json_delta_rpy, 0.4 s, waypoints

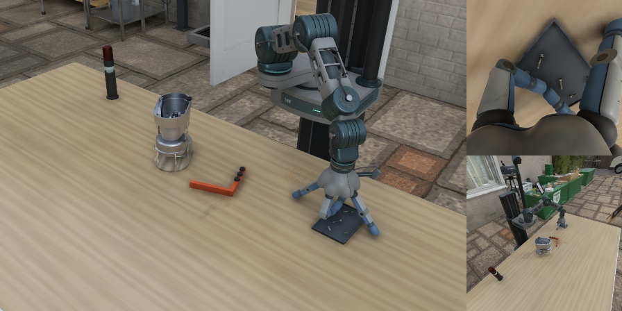R 484 333 0, 0 0 -100, 100 -3 0, 0, tips 0 -8 128, 121 0 141, 0 10 128, -121 0 141. Base. Camera 1530 742 888, -68 -49 -54, -60 80 3

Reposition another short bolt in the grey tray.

{"arm": {"position": {"x": -1.6, "y": -1.2, "z": -12.0}, "rotation": {"roll": 0.0, "pitch": 0.0, "yaw": 0.2}, "thumb": {"thumb_x": 0.0, "thumb_y": 0.9, "thumb_z": -1.6}, "index": {"index_x": -0.7, "index_y": 0.0, "index_z": 0.5}, "middle": {"middle_x": 0.0, "middle_y": -0.9, "middle_z": -1.4}, "ring": {"ring_x": -0.1, "ring_y": 0.0, "ring_z": 0.3}}}
